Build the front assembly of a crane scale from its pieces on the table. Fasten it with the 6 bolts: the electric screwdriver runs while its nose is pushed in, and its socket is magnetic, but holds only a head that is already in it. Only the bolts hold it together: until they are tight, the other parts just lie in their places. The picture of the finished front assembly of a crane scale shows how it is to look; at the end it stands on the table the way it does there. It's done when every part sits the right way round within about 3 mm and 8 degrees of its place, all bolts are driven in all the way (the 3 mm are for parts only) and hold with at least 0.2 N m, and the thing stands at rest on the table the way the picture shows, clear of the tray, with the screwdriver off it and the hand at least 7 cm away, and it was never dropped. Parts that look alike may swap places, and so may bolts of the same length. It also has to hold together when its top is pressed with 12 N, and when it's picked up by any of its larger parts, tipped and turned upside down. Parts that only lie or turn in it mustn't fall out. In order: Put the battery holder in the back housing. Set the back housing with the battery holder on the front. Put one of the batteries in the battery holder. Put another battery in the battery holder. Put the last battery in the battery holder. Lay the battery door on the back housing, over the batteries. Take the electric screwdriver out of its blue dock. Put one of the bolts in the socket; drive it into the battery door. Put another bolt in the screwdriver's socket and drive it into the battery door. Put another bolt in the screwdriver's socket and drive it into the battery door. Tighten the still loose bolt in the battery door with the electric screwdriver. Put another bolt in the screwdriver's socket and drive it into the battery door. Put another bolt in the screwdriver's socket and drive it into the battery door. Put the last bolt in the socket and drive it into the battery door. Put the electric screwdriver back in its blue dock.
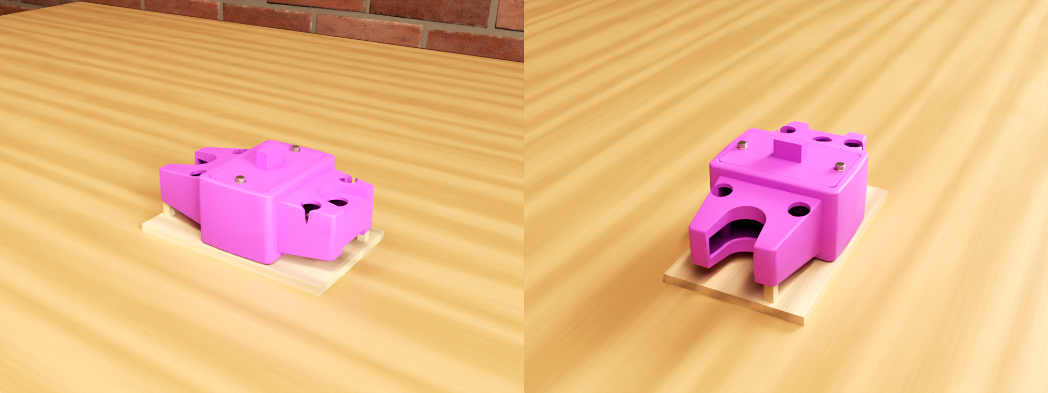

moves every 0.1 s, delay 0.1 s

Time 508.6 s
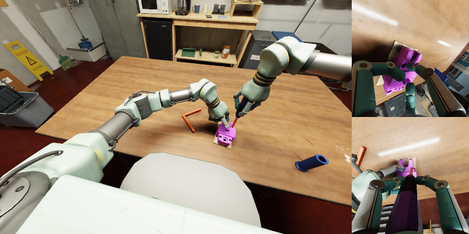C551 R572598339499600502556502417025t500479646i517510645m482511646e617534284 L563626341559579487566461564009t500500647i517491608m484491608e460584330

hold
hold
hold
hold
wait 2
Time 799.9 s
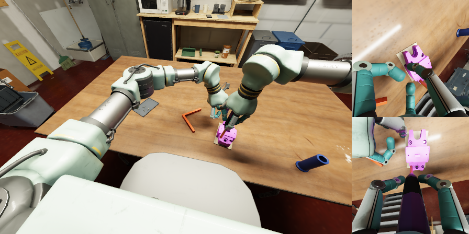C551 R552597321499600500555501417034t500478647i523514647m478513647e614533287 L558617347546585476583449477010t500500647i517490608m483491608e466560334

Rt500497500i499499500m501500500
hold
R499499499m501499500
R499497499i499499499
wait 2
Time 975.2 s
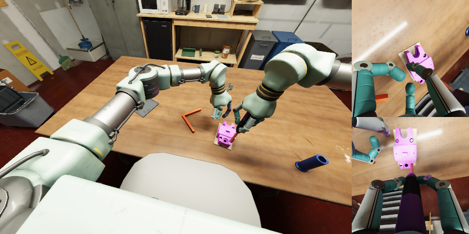C551 R563596316495600496556500417025t500481645i519512645m483510645e623536277 L559618347538590480587458474009t500500647i516491609m484490608e470559333

Rt502521488i467480474m531489480
Rt502521488
Rt502521488
Rt502521489
R499498499t502521489
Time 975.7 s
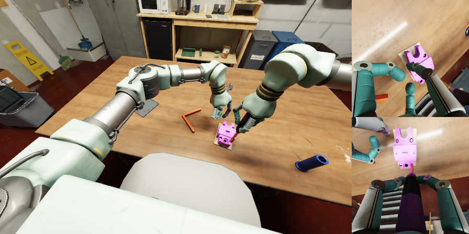C551 R563596316494600496556500417025t500481645i519511645m483510645e623536277 L559618347538590480587458474009t500500647i516491609m484490608e470559333

Rt502521489e500506501
Rt502521488
Rt502521488
R499497499t502521488i466481474m530489480
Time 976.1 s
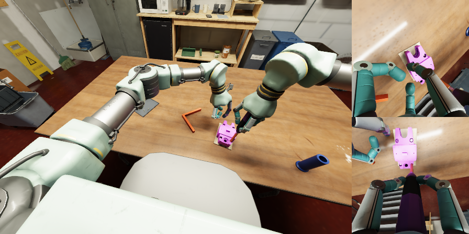C551 R563595316494600496556500417025t500481645i519511645m483510645e623537277 L559617347538590480587458474009t500500647i516491609m484490608e470558333

Rt502521489
Rt502521489
Rt502521489
Rt502521488
Rt502521488
Rt502521489
Rt502521489
Rt502521489
Rt502521488
Rt502521488
Rt502521489
R498498499501500499500t502521489
R498498498501500498500t502521489
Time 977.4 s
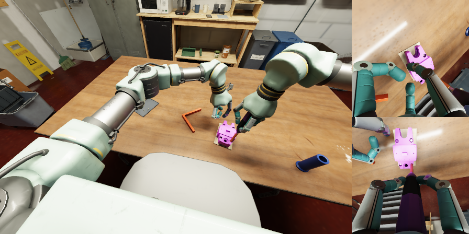C551 R563595316494600496555500417025t500481645i519512645m483510645e623536277 L559617347538590480587458474009t500500647i516491609m484490608e470558333

R498498498502500497500t502521489
R498498498t502521489
R498499499502500498500t502521489
R498499499502500498500t502521489
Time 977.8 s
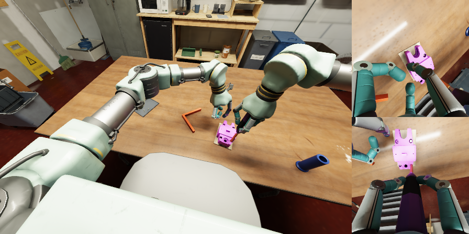C551 R563595316497600498556500417025t500481645i519512645m483510645e623536278 L559617347538590480587458474009t500500647i516491609m484490608e470558333

Rt502521489
R499498499501500498500t502521489
R499498499501500498500t502521488i466480473
R499499499t502521489
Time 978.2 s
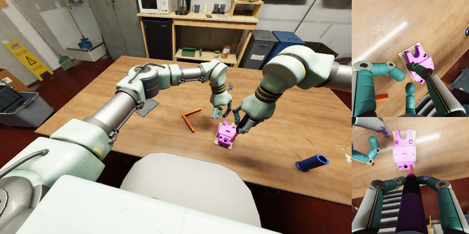C551 R563596316499600499555500417025t500481645i519512645m483510645e622536278 L559617347538590480587458474009t500500647i516491609m484490608e470558333

Rt502521488
Rt502521488
Rt502521488
Rt502521488
Rt502521488
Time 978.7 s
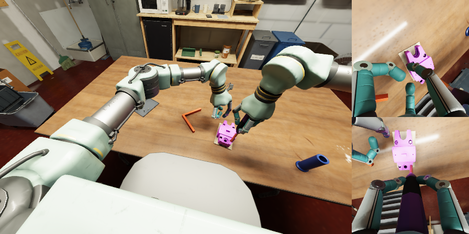C551 R563596316499600500556500417025t500481645i519512645m483510645e622536278 L559617347538590480587458474009t500500647i516491609m484490608e471558333

Rt502521488
Rt502521489
Rt502521489i466481474
Rt502521488
Rt502521488
Rt502521488i466480473
Rt502521488
Rt502521488
Rt502521488
Rt502521488
Rt502521488
Rt502521488
Rt502521488
Rt502521488
Rt502521488
Rt502521488
Rt502521488
Rt502521488
Rt502521488m530488480
Rt502521488
Rt502521488
Rt502521488
Rt502521488
Rt502521488
Rt502521488
Rt502521488
Rt502521488
Rt502521488
Rt502521488
Rt502521488
Rt502521488
Rt502521489
Rt502521489
Rt502521489
Rt502521489
Rt502521489
Rt502521489
Rt502521489
Rt502521489
Rt502521489
Rt502521489
Rt502521489
Rt502521489
Rt502521489
Rt502521489
Rt502521489
Rt502521489i465480473
Rt502521489
Rt502521489
Rt502521489
Rt502521489
Rt502521489
Rt502521489m530489481
Rt502521489
Rt502521489
Rt502521489
Rt502521489
Rt502521489
Rt502521489
Rt502521489
Rt502521489
Rt502521489
Rt502521489
Rt502521489
Rt502521489
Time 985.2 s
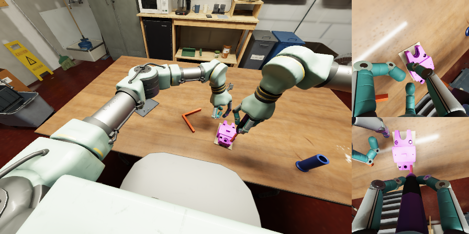C551 R563596316499600500556500417025t500481645i519512645m483510645e622536278 L559617347538590480587458474009t500500647i516491609m484490608e471558333

Rt502521489
Rt502521489
Rt502521489
Rt502521489
Rt502521489
Rt502521489
Rt502521489
Rt502521489
Rt502521489
Rt502521489
Rt502521489
Rt502521489
Rt502521489
Rt502521489
Rt502521489
Rt502521489
Rt502521489
Rt502521489
Rt502521489
Rt502521489
Rt502521489
Rt502521489
R499500499t502516492i472484481m523490487
Rt501506498i490494496m509497497
Rt500499500i501500500m499500500
Rt500498500i502501500m499501500
Rt500498500m498501500
hold
R499499499
hold
R500498500
hold
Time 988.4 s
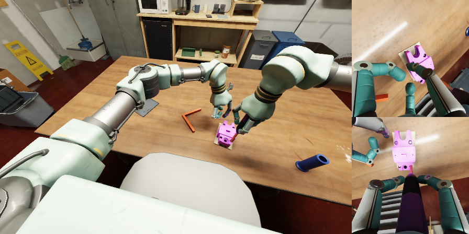C551 R563596316500600500555500417031t500478646i522513646m480511646e622535278 L559617347538590480587458474009t500500647i516491609m484490608e471558333

R501499501
Ri499500500
hold
hold
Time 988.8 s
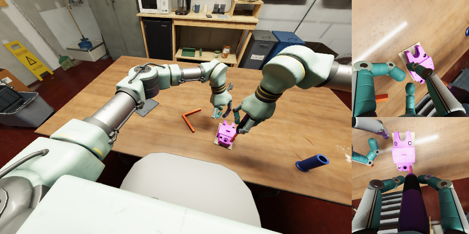C551 R563596317500600500555500417031t500478646i522513646m480511646e622535278 L559617347538590480587458474009t500500647i516491609m484490608e471558333

Rt500504501i502500501m499501501
hold
Rt500499500i500499500m500501500
Ri498499499
Rt500500499i496498499m503498499
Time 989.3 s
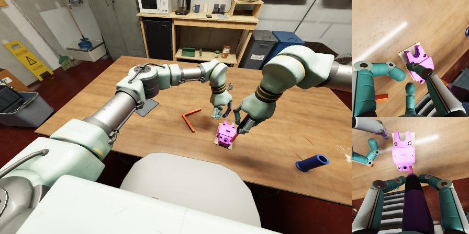C551 R563596317500600500555500417032t500480647i524514647m479512646e622535278 L559617347538590480587458474009t500500647i516491609m484490608e470558333

hold
hold
Rm502499500
hold
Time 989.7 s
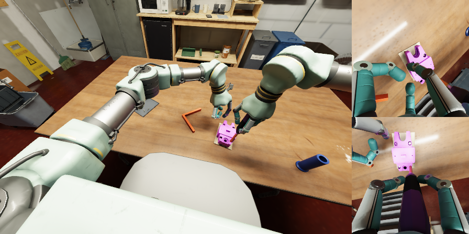C551 R563596317500600500555500417030t500479646i522513646m480511646e622535278 L559617347538590480587458474009t500500647i516491609m484490608e470558333

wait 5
Ri498498500
hold
hold
hold
Ri498499499
hold
hold
Rt500501500
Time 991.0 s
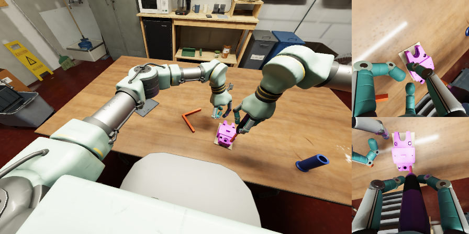C551 R563596317500600500555500417030t500479646i522512647m480511646e622535278 L559617347538590480587458474009t500500647i516491609m484490608e470558333

hold
Rm502500500
hold
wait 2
Rm502499499
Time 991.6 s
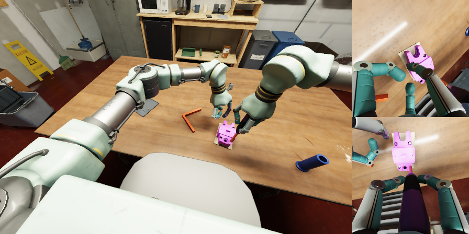C551 R563596317500600500556500417030t500479647i522512647m480512647e622535278 L559617347538590480587458474009t500500647i516491609m484490608e470558333

hold
hold
hold
hold
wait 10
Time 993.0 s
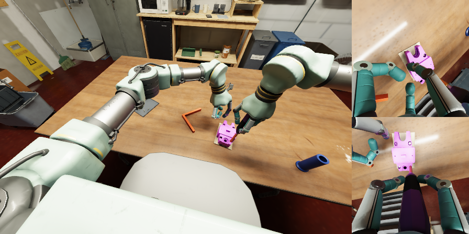C551 R563596317500600500555500417030t500479647i522512647m481511646e622535278 L559617347538590480587458474009t500500647i516491609m484490608e470558333

hold
hold
hold
hold
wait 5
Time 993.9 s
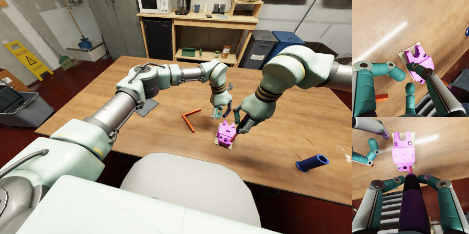C551 R563596317500600500555500417030t500479647i522512647m481511646e622535278 L559617347538590480587458474009t500500647i516491609m484490608e470558333

Ri497500500
hold
hold
hold
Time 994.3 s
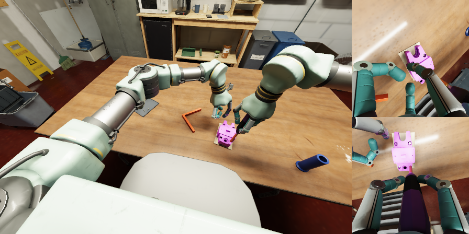C551 R563596317500600500555500417030t500479647i522513647m481511646e622535278 L559617347538590480587458474009t500500647i516491609m484490608e470558333

Ri498499499
hold
hold
hold
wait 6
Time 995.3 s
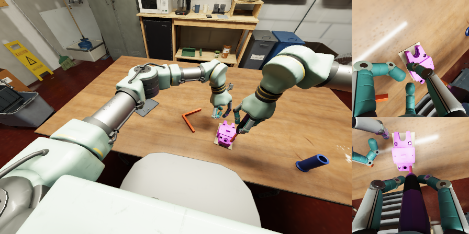C551 R563596317500600500555500417030t500479647i522513647m480511646e622535278 L559617347538590480587458474009t500500647i516491609m484490608e470558333

hold
hold
Ri498498499
hold
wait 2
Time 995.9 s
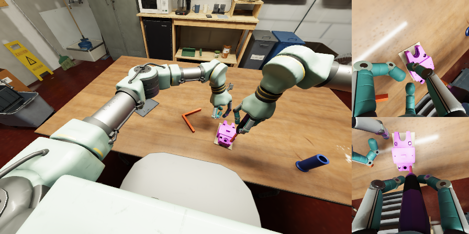C551 R563596317500600500555500417030t500479647i522512647m480511646e622535278 L559617347538590480587458474009t500500647i516491609m484490608e470558333

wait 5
Ri497499500
Rm501499500
hold
hold
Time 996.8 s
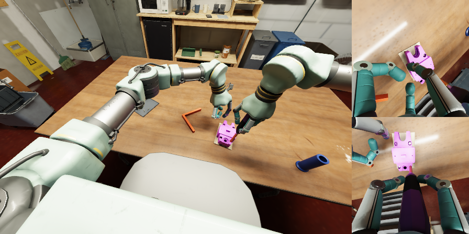C551 R563596317500600500555500417030t500479647i522512647m480511646e622535278 L559617347538590480587458474009t500500647i516491609m484490608e470558333

Ri498499499
Rm502499499
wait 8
Rm502500499
hold
Rm502500500
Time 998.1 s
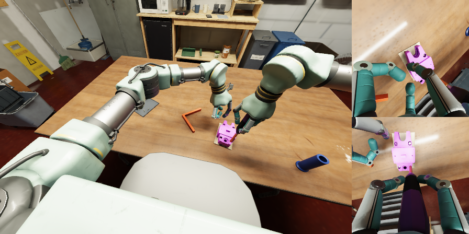C551 R563596317500600500555500417030t500479647i522513647m480511646e622535278 L559617347538590480587458474009t500500647i516491609m484490608e471558333

Rt500501500i499500500m501500500
Rt500499500i501500500m500499500
Rt500499500i501500500
Rt500500499i499500500
Rt500501500i499500500
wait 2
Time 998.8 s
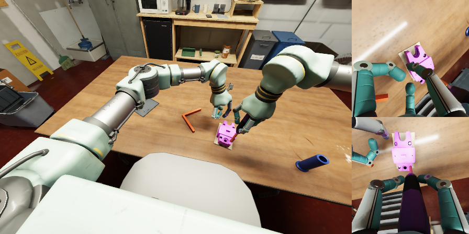C551 R563596317500600500555500417031t500478646i522513647m480511646e622535278 L559617347538590480587458474009t500500647i516491609m484490608e470558333

Rm500501500
hold
hold
Rm501500500
Ri499499500
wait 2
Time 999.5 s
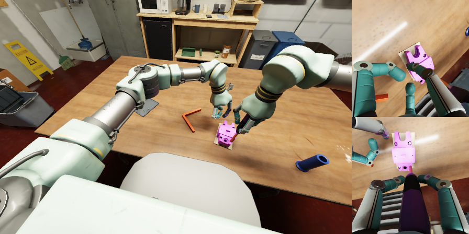C551 R563596317500600500555500417031t500478647i522513647m480511647e622535278 L559617347538590480587458474009t500500647i516491609m484490608e470558333

Ri498499499m500499500
hold
hold
hold
hold
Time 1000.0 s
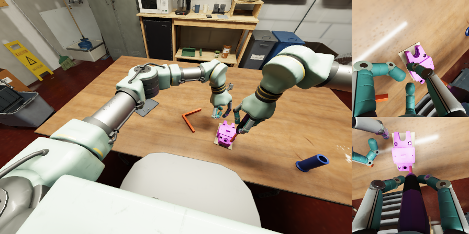C551 R563596317500600500555500417031t500478647i522513647m479511647e622535278 L559617347538590480587458474009t500500647i516491609m484490608e470558333

Rt500501499m501500499
hold
Ri499499499
hold
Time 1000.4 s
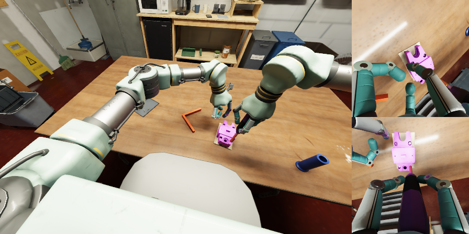C551 R563596317500600500555500417031t500478646i522513647m479511646e622535278 L559617347538590480587458474009t500500647i516491609m484490608e470558333

Rm502500500
hold
Rt500502499i497498499m503499499
Rt500506498i492495497m507496497
Rt500508497i489494496m509495496
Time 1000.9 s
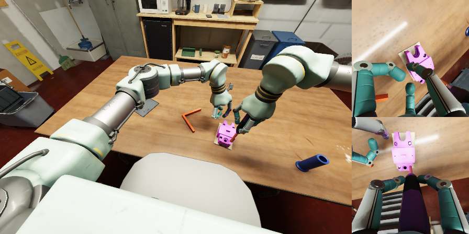C551 R563596316500600500555500417030t500479646i522513646m480511646e622535278 L559617347538590480587458474009t500500647i516491609m484490608e470558333

Ri490494496
Rt500506498i491495497m507496497
Rt500505498i493496497m506497497
Rt500504499i494496498m505497498
R499498499t500503499i495497498m504498498
Rm504498499
Rt500502499i496497498m503499499
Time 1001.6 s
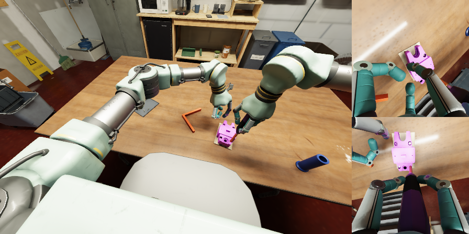C551 R564596316500600500556500417029t500479646i521513646m480510646e622535278 L559617347538590480587458474009t500500647i516491609m484490608e470558333

Ri497498499
Rm503499499
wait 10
Ri496497498
hold
hold
hold
Rt500503499m504499499
Ri495497498
Rm504498498
hold
